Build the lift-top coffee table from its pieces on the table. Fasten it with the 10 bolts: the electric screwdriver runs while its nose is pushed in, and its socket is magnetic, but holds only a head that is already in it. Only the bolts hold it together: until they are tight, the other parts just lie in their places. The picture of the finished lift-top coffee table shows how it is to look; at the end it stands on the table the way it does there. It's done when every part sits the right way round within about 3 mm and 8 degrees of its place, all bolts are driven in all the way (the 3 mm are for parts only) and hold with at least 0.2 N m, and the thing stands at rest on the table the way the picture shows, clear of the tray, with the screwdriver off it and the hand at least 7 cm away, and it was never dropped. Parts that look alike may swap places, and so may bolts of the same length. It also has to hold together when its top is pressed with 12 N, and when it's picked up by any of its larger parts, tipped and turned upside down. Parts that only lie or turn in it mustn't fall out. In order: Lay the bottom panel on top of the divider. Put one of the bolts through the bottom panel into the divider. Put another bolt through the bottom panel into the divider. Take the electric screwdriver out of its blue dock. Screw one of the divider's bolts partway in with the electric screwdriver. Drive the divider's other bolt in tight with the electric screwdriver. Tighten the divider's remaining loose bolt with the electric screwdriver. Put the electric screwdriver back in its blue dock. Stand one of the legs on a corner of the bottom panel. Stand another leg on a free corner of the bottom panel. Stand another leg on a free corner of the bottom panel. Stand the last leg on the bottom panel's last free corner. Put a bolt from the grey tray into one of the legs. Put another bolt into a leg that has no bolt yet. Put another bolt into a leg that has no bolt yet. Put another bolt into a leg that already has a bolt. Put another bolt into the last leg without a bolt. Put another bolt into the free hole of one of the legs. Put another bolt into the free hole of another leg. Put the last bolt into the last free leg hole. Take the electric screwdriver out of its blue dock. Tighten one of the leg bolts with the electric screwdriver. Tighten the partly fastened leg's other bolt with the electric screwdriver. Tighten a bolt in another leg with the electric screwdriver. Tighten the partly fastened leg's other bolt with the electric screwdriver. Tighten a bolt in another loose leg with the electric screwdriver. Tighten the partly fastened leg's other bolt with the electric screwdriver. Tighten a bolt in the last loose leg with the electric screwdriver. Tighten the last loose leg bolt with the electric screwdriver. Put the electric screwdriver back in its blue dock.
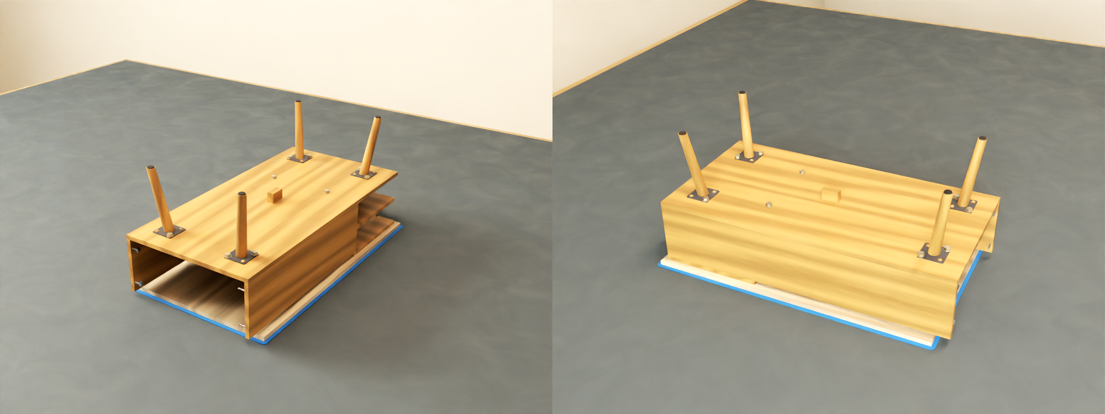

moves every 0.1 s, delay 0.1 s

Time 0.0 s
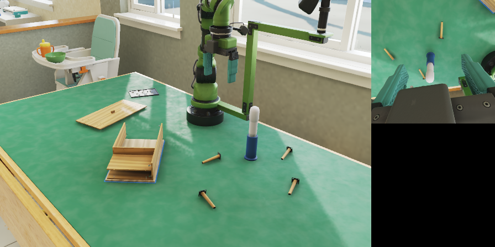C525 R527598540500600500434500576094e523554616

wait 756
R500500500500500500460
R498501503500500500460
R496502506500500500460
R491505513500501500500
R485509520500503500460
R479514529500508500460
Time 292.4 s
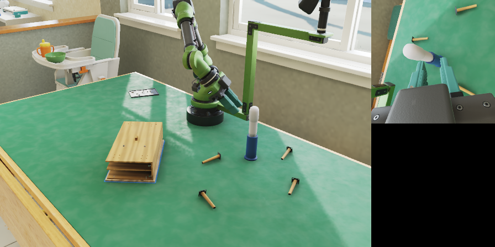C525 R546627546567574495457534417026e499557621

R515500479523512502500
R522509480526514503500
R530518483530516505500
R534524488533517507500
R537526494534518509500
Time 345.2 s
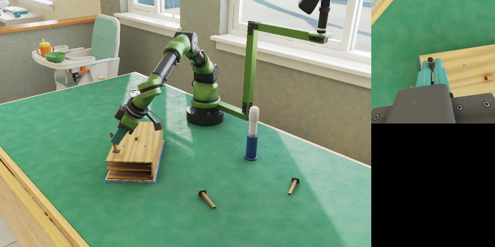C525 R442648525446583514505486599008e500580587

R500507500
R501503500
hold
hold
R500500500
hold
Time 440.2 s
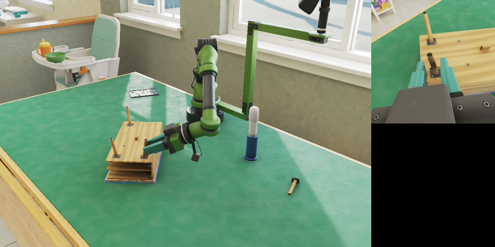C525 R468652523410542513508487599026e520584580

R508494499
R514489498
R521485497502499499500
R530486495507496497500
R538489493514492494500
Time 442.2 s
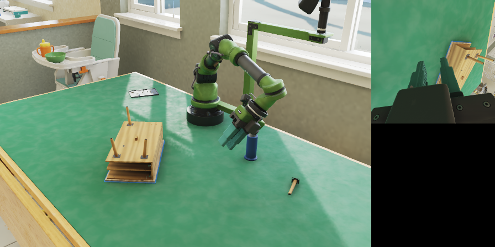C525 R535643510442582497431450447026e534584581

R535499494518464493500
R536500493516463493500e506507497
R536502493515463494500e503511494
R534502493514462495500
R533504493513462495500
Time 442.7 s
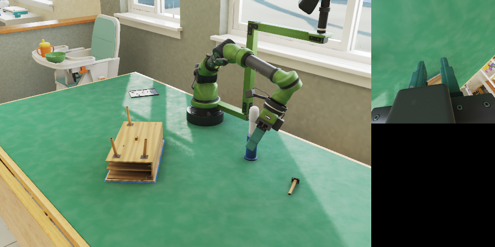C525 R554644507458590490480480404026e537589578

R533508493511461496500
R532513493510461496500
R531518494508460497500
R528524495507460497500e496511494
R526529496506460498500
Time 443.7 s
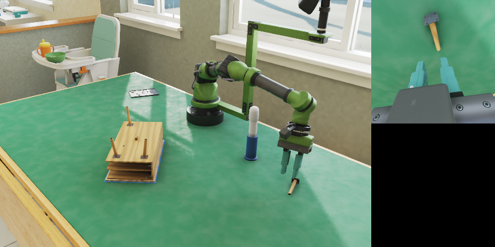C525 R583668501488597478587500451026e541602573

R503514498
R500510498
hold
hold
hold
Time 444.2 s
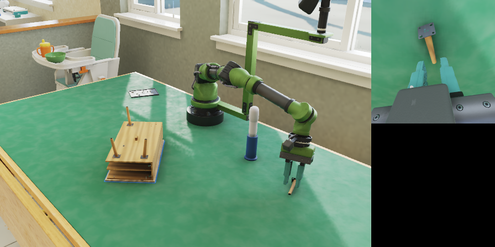C525 R584673501488597477588499452026e541605572

R500500500
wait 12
R500501500
R500503499
R500506498
R500508498
R500509499
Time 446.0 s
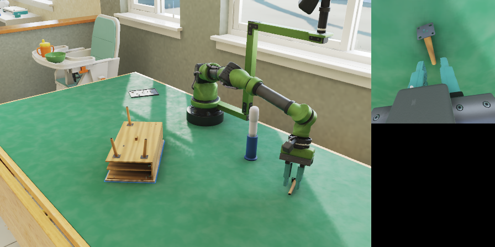C525 R584676500488597477588499452026e542606572

R499510498
R499508498
R500506499
R500503499
hold
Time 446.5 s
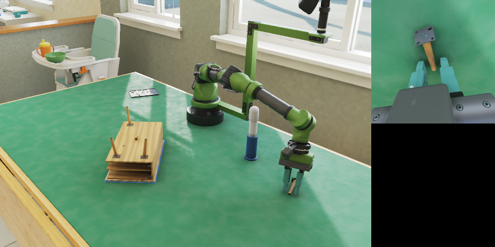C525 R584679499488597477588499452026e542609571

hold
R500500500500500500474
hold
hold
hold
hold
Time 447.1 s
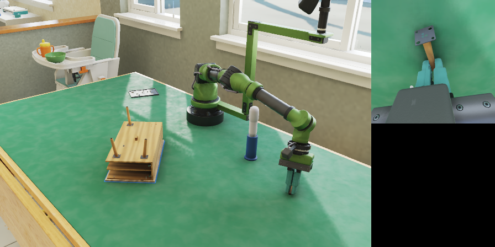C525 R584679499488597477588499452008e542609571

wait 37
R500497500
R500494501
R499489501
R497486500501502500500e497496500
R488485501501508499500
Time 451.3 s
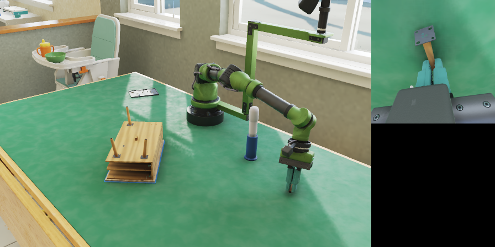C525 R583676500488597477588499452008e542607572

R478488503502515497500
R470491506502523496500
R465494510503530495500
R464497513503534495500
R466499515504535496500
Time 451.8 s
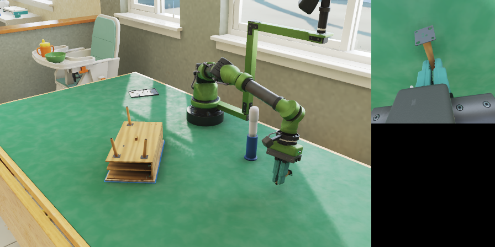C525 R569671503488598486562496422008e529599572

R468499516504535497500e475491502
R469499517503535498500
R472499518503535499500
R474499518503535500500
R476499518503534501500
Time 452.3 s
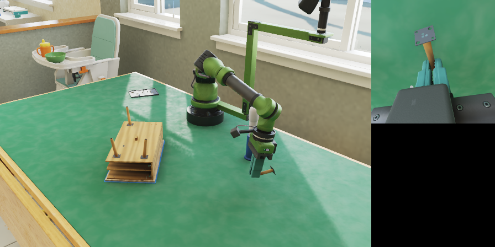C525 R553670512487599500501500400008e517594574

R479500517503534502500e487495504
R482501516503535503500
R484501516503535504500
R486502515503534505500
R488504513503533506500
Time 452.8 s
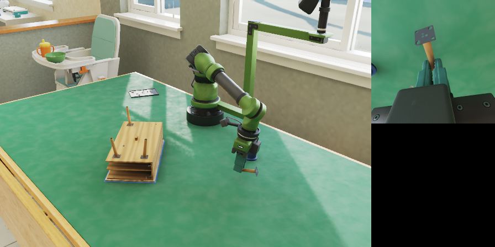C525 R543670521487598513441503419008e512591576

R488507509502528505500
R487510506502521504500e493507498
R490513503501512503500
R496514501
R499511500
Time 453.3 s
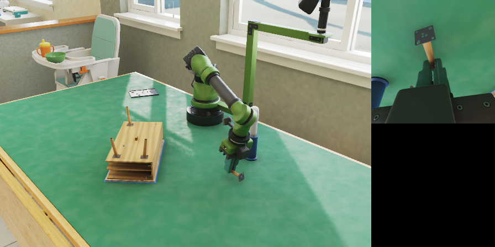C525 R537675524486596522414500448008e510594575

R500507500
hold
R500501500
hold
hold
hold
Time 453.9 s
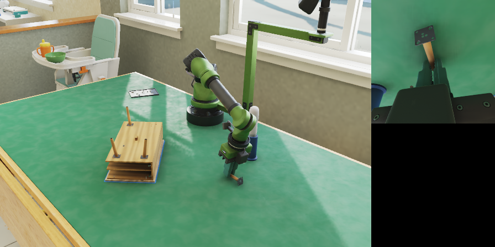C525 R537678524486597522415499448008e510594575

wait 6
R500501500
hold
R500502500
R500503500
hold
R500502500501500500518
hold
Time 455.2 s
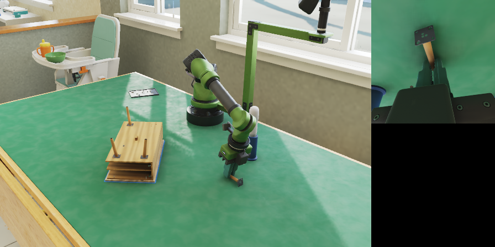C525 R537679524486596522415499448008e510595575

R500500500500500500500
hold
hold
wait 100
R500499500
R500496499
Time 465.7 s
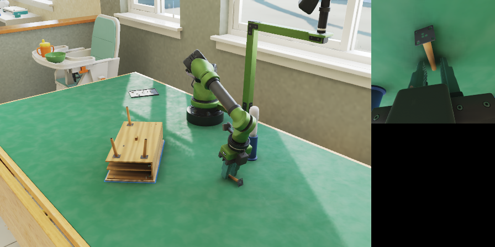C525 R537679524486596523415500448026e510595575

R501491498499500499500
R502487497498500499500
R502486497494500497500
R503488496490500493500
R503491496487500491500
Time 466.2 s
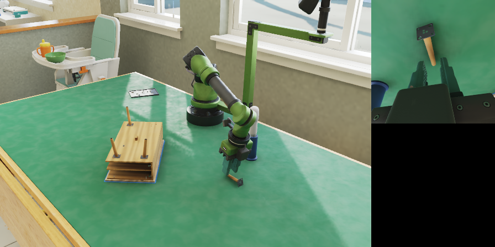C525 R538674523489598516415499448026e507590578

R503492495485500491500
R504492494485500490500
R504492494486500490500
R504497495488500492500
R503504496493499495500e487502505
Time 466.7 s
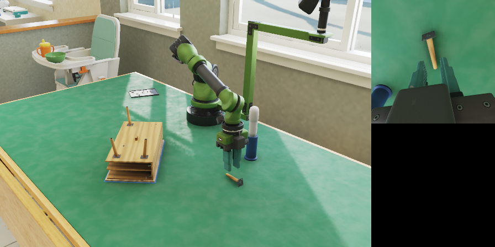C525 R539669520507599490415500448026e495583586

R502509498497499498500
R501511499
R501508499
hold
hold
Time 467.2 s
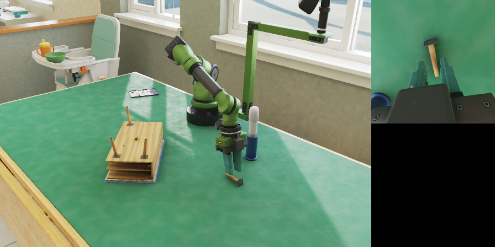C525 R540673519509598485415500447026e494585585

hold
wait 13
R500502500
R500503500
R500506500
R500508499
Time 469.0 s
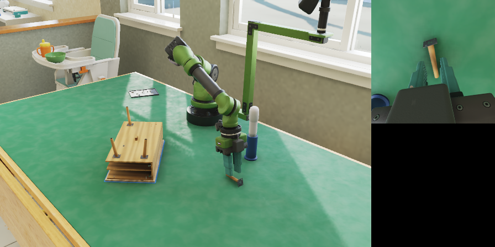C525 R540675519509598485415500447026e494586585

R500509499
R501509499
R501508499
R500506499
R500503499
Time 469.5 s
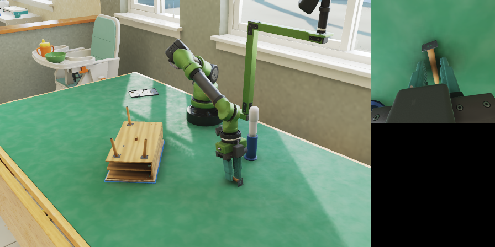C525 R540679518509598486415500447026e494588583

hold
hold
R500500501500500500474
hold
R500500500
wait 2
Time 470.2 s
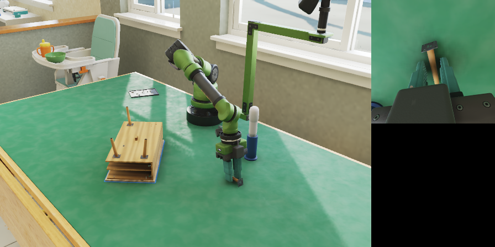C525 R541679518509598485415500447015e494588583

hold
hold
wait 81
R500497500
R500492500
R500486500
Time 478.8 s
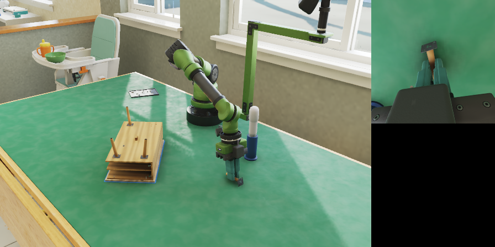C525 R541678518509598485415500447009e494588584

R498483501
R491484507500499502500
R483486515500498505500e494485515
R472487526501495513500
R462486534503492521500
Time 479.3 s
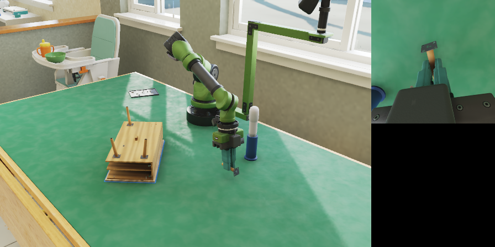C525 R533670525501599486417493444009e493579591

R459484536505490526500
R460484536506489529500e521473519
R461484536508488530500
R461483535509489530500
R462482534510490530500
